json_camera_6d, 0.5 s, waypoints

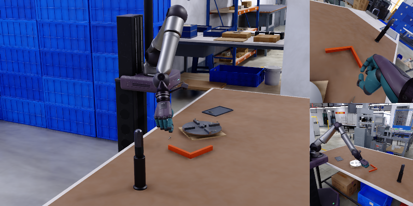R 72 125 1758, 22 94 24, -15 28 -95, 0, tips 17 37 106, 18 57 108, 7 44 74, -10 40 66, -21 39 59. Base. Camera 682, -1 -96 -29
{"arm": {"position": [0.072, 0.125, 1.758], "rotation": [0.964, -0.175, -0.199, -0.146, 0.277, -0.950], "gripper": 0.000, "thumb": [0.017, 0.037, 0.106], "index": [0.018, 0.057, 0.108], "middle": [0.007, 0.044, 0.074], "ring": [-0.010, 0.040, 0.066], "little": [-0.021, 0.039, 0.059]}, "base": [0.000, 0.000, 0.000]}

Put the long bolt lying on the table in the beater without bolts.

{"arm": {"position": [0.069, 0.125, 1.758], "rotation": [0.697, -0.073, -0.714, -0.675, 0.273, -0.686], "gripper": 0.000, "thumb": [0.017, 0.037, 0.106], "index": [0.018, 0.058, 0.108], "middle": [0.007, 0.044, 0.073], "ring": [-0.010, 0.040, 0.065], "little": [-0.021, 0.039, 0.060]}, "base": [0.000, 0.000, 0.000]}
